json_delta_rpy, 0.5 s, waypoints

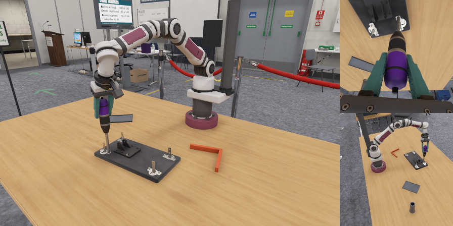R 495 -133 940, -10 -40 -91, 97 -24 0, 36. Camera 907 504 1232, -73 -57 -38, -62 79 0

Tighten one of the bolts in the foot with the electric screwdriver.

{"arm": {"position": {"x": -0.3, "y": -0.3, "z": -2.5}, "rotation": {"roll": -0.1, "pitch": 0.1, "yaw": 0.0}, "grip": 0.33}}
